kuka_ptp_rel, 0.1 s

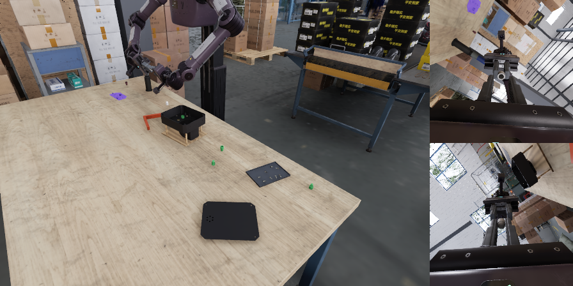R joints 38 37 -83 90 -7 37 158, 397 91 1000, 0 100 0, -50 0 -86, 14. L joints 45 64 -94 90 4 64 -15, 397 140 1000, 0 -100 0, 50 0 86, 28. Torso joints 860. Base. Camera 955 1331 1394, -53 -64 -55, -78 63 1

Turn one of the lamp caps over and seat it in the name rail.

R: GRIP(0.0)
L: PTP_REL {A1 0.01, A2 -0.14, A3 0.01, A4 0.43, A5 -0.07, A6 -0.57, A7 -0.06}
